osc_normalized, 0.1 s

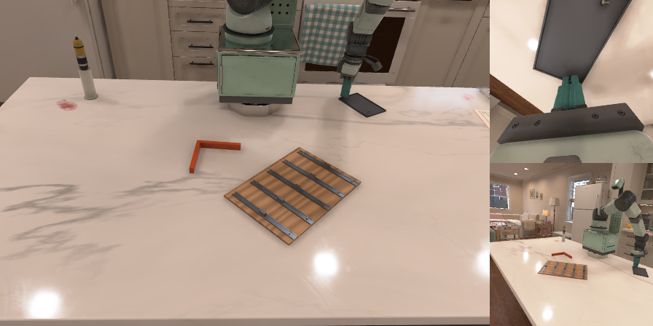R -51 343 24, -1 0 -100, 89 -46 -1, 4. Camera 1155 -93 649, -78 5 -62, 3 100 4

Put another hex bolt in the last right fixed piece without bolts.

[0.007, 0.001, 0.019, 0.000, 0.000, 0.000, 1.00]
